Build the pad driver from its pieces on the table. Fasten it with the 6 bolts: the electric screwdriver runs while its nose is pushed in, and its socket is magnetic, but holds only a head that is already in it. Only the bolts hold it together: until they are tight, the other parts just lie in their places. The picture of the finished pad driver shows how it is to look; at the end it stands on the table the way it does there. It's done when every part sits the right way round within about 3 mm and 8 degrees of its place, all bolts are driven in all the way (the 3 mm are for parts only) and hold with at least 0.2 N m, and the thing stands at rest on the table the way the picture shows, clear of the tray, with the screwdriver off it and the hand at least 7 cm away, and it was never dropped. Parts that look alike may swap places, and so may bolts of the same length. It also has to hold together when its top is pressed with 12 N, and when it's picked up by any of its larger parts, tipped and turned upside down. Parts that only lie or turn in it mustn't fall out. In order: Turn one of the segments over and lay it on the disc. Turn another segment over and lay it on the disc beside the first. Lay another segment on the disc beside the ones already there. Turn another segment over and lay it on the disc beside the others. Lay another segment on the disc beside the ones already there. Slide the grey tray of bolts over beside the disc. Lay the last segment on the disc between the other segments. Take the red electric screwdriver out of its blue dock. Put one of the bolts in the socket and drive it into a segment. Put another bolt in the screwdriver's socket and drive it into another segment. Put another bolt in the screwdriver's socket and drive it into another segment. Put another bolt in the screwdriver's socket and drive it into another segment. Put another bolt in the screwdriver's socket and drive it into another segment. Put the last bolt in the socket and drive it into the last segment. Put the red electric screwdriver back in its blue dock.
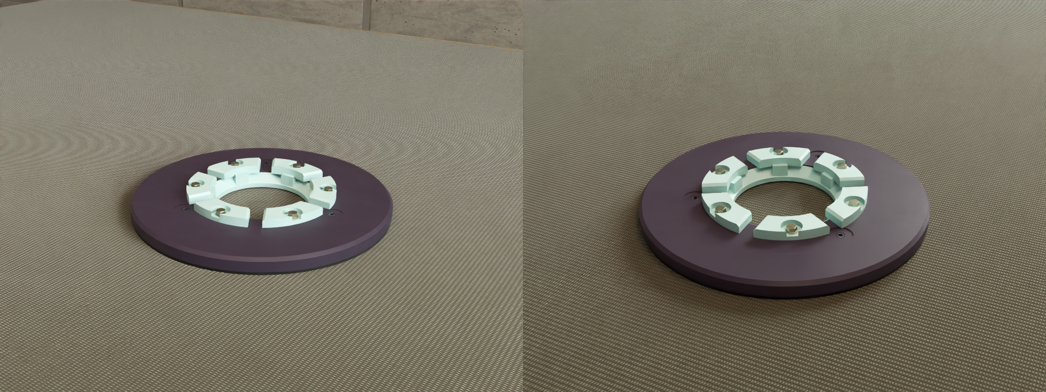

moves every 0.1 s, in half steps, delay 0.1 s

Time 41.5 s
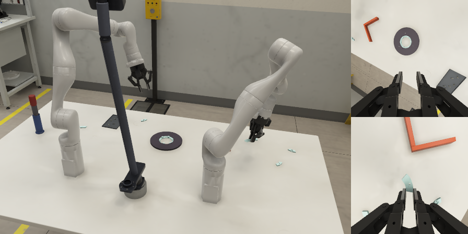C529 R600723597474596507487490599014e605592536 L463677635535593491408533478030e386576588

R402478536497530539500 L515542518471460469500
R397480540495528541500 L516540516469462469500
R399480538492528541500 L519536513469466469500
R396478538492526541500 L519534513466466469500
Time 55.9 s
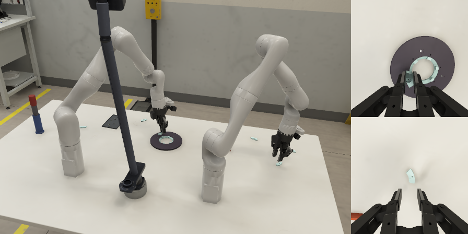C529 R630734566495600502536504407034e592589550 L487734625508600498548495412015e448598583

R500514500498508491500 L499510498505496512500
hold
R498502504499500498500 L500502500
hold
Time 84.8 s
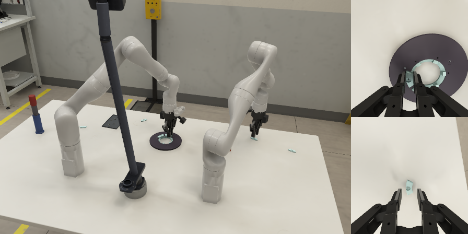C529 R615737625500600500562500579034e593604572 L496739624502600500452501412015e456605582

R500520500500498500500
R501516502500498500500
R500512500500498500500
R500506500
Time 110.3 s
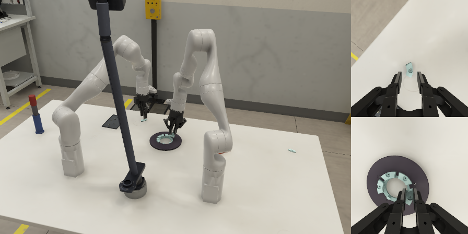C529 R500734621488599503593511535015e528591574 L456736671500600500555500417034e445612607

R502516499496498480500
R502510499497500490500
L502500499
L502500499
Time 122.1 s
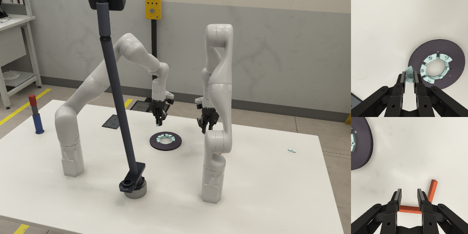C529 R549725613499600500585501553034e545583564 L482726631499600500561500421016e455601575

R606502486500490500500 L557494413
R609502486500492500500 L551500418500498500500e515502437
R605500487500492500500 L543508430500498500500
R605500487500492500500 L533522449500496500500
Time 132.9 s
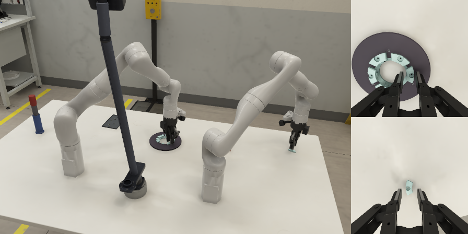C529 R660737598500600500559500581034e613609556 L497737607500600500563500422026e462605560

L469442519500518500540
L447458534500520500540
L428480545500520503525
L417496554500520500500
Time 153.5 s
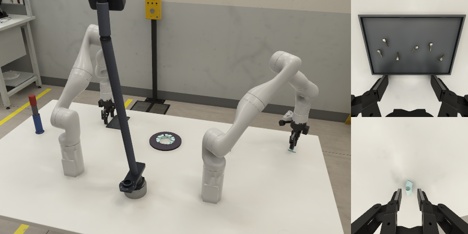C529 R660737598500600500559500581034e613609556 L404745668500600501477501403085e410602622

L544504484500490500500
L551504483499488498500
L555504482499486498500
L561504482499484498500
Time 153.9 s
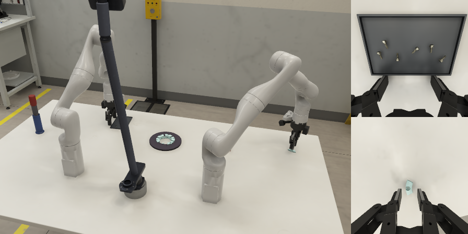C529 R660737598500600500559500581034e613609556 L410745666499600501487500401085e416602619

L562504484500484497500
L565502484502488499500e547504478
L562502487499488498500
L566502489499488496500
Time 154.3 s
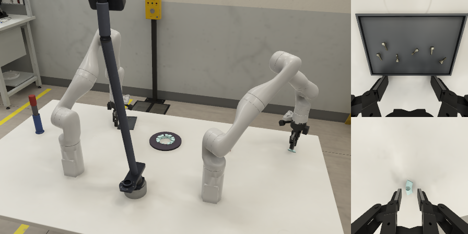C529 R660737598500600500559500581034e613609556 L418745663499600501497501400085e423602616

L566500491499490496500
L567500493499490496500
L566502497500492497500
L568500497502494499500
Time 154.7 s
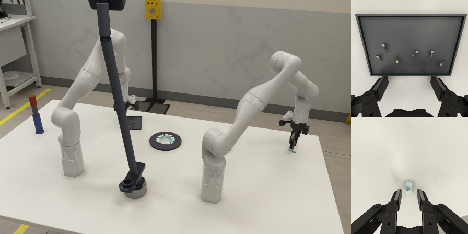C529 R660736598500600500559500581034e613609556 L428745662499600500507500400085e429604614

L571500497500494497500
L570500499500496497500e540514482
L561500501500498497500
L552502503
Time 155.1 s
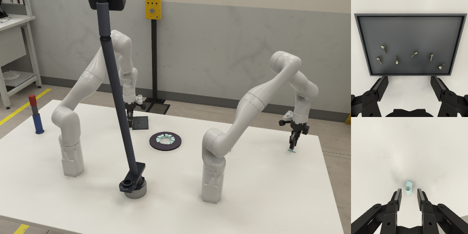C529 R660737598500600500559500581034e613609556 L437745662499600500511500401085e436606611

L551502504500500497500
L542500504500500497500
L538500502
L528502502
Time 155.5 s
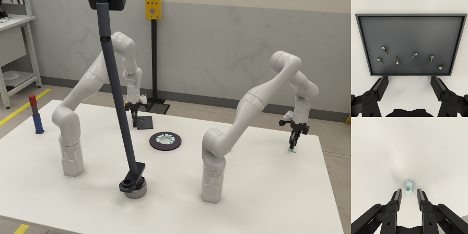C529 R660736598500600500559500581034e613609556 L443745662499600500513500401085e440608609

L523500502
L518500500
hold
hold
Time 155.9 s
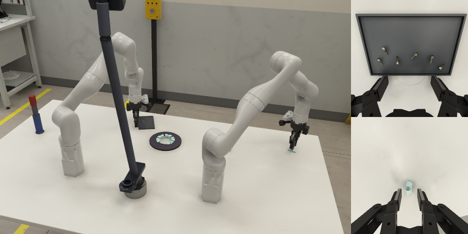C529 R660737598500600500559500581034e613609556 L445745663499600500513501401085e440608609

hold
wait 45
L516500500
L523500502502504499500
L531498503
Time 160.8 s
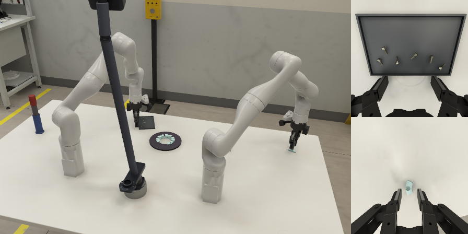C529 R660737598500600500559500581034e613609556 L446745663500600500512500401085e440608609

L539498503500506500500
L550500507500508497500
L559500508500512497500
L569502507500512497500
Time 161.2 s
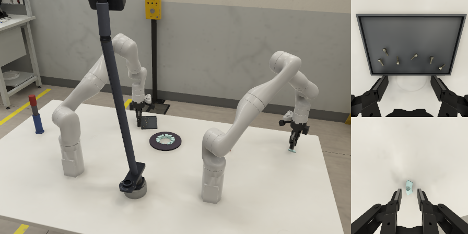C529 R660736598500600500559500581034e613609556 L451745664500600500509500400085e442610609

L566502504500512500500
L556502508500512500500
L561502504502512499500
L564500501502512499500e528520490
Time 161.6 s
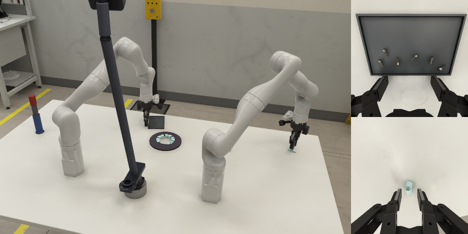C529 R660736598500600500558500581034e613609556 L462745666500600500500500400085e446614609

L562500500502514499500
L559500502502514499500
L559500502499514498500
L557500499499514498500
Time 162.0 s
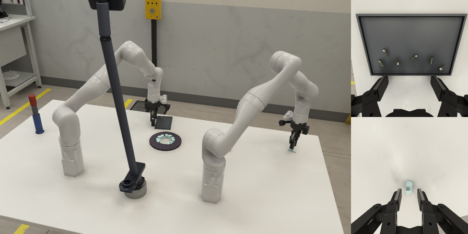C529 R660736598500600500559500581034e613609556 L473745666499600501491500400085e451618608

L550500497502514499500
L553500494502514496500
L549500493500512497500
L538500492
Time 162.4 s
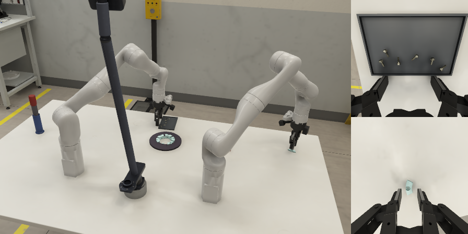C529 R660736598500600500559500581034e613609556 L480745667500600501484501401085e453621608

L519500494
L506500500500502500500
hold
hold
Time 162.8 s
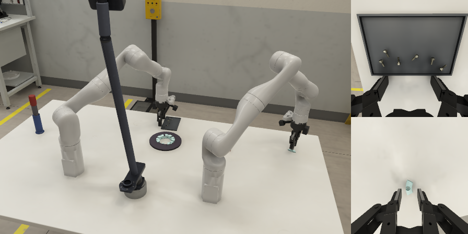C529 R660737598500600500559500581034e613609556 L483745666500600501481501402085e454622607

hold
hold
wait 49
R500504500
R500510500
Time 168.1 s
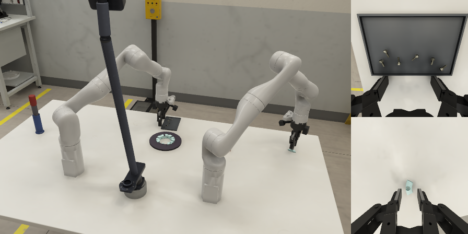C529 R660737598500600500559500581034e613609556 L483745666500600501482501402085e454622607

R499516498
R499520498500498500500
R502518499
R499516498
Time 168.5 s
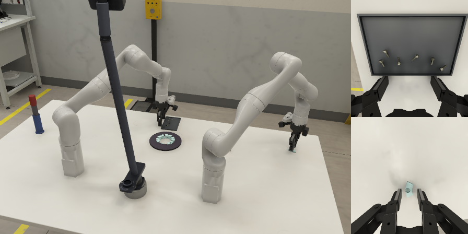C529 R660739598500600500558500581034e614610556 L483745666500600501482501402085e454622607

hold
R500502500
hold
hold
hold
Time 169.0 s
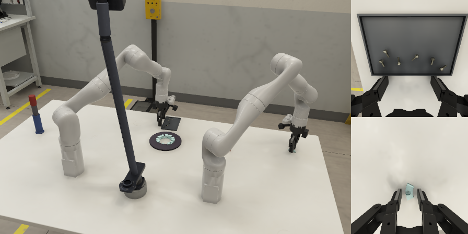C529 R660741597500600500558500582034e614611557 L483745666500600501482501402085e454622607

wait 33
R500500500500500500477 L504498499
L498484501
R500498500 L490464503500500500500
R500486500 L470438505500496500500e478458487
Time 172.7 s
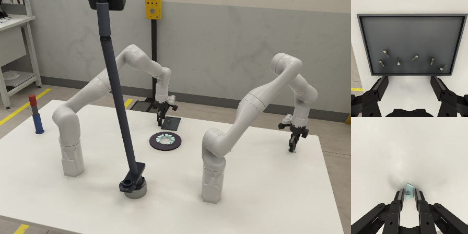C529 R660741597499600500558500582017e614611557 L483744666500600500481500402085e454622607

R496468498500498500500 L449426504500494500500
R486448502 L432430494499494498500
R470442502500496500490 L419440485500494500500
R446452504 L405452478498494501500e452436475
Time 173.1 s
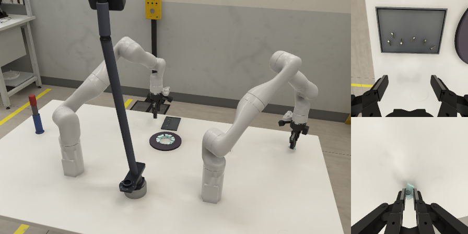C529 R658734597500600500557500582016e610605554 L472729666501600501485501401085e444607603

R426468505498496501500 L401454479500494500471
R407488505498496501500 L395458481500494500500
R400496506 L397460480498494501500
R395498505500496500500 L398460482498494501500
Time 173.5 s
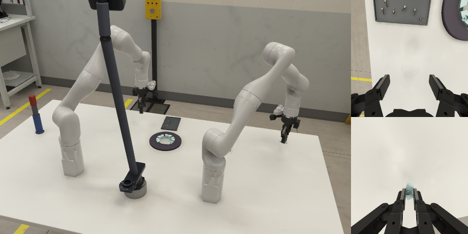C529 R641728598499600500555501584016e599596554 L450719661501600501489501401058e432594598

R393498507 L399458483498494501500e448458476
R392496505500496500500 L399458483498494501500
R390496504500496500500 L401456482500494500500
R392496502500496500500 L399456480500494500500
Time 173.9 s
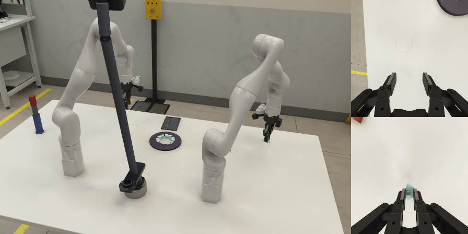C529 R621728599499600500553501585016e590591555 L431712658501600501493501400056e423587594

R393498504498496501500 L399456480498494501500
R393500504498496501500 L397456480498492501500e453474472
R392498505500496500500 L397458480498494501500
R393498504500496500500 L395458481498494501500
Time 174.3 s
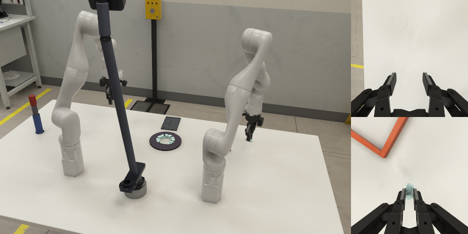C529 R598727600499600499550501586016e579586556 L410702654501600501498501400056e411580588

R393498504500496500500 L398460484498494501500
R393500504 L396460483498494501500
R393498507500496500500 L399462480500494500500
R393498504e440492509 L398460482501492502500
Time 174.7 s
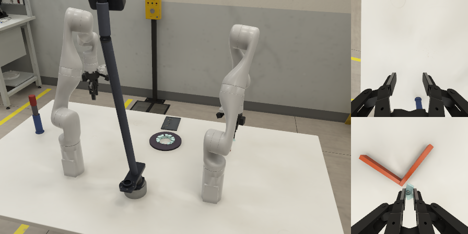C529 R575727601500600499548501588016e566582557 L388694650501600501502500400056e400575583

R393496504501496502500 L401462482498494501500
R393496504501496502500 L401464482498494501500
R395496505500496500500 L401466479498494501500e479498497
R396496504498496501500 L401468482500494500500
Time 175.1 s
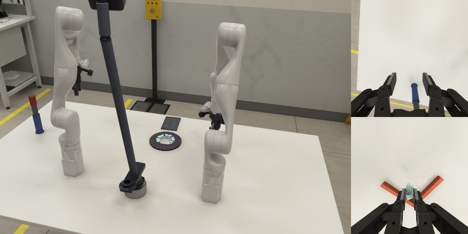C529 R550726602500600500545501589016e551581559 L364684645500600501507501400056e391573579

R397496506498496501500 L402474483500494500500
R396498507500496500500 L402476483498494501500
R391502508500496500500 L404480482498494501500
R390502506501496502500 L402484480500492500500
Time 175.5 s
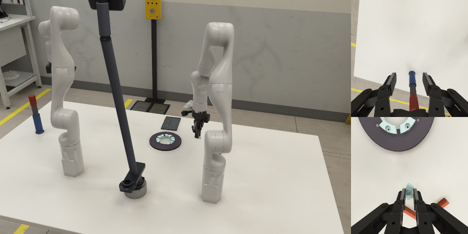C529 R530726603500600499543501590016e543581560 L346679642500600501511501401056e387573581

R389500508501496502500 L407490479500492500500
R390500504500496500500 L409494482498494501500e474514538
R393500504500496500500 L413498484498494501500
R405504505500496500500 L423504486
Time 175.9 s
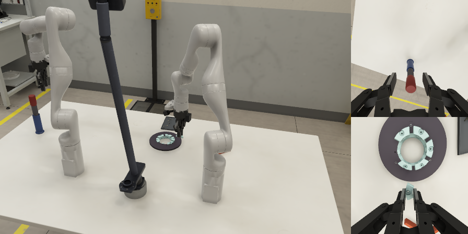C529 R507726604500600499541501591016e530583563 L325676638500600501516501401056e381575587

R416510506500496503500e448518513 L437504488500496500500
R439522502500496503500 L457504492
R459532504501496502500 L472504495
R480536501 L486502499
